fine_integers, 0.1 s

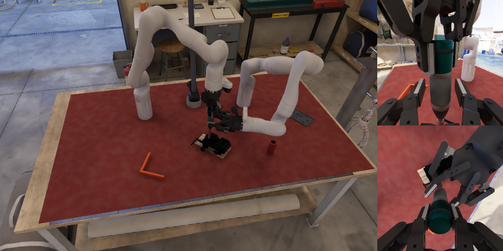R 420 0 303, -1 0 -100, 94 34 -1, 34. L 423 8 246, -34 -94 0, -94 34 0, 52. Camera 1264 -256 1093, -69 12 -71, 17 98 0
42002,47,30331,-18030,-25625,5,3361,42297,813,24593,9488,-13542,9444,5218

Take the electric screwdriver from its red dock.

42019,51,30522,-18035,-25629,-25,30,42330,1013,24592,9494,-13526,9439,5221
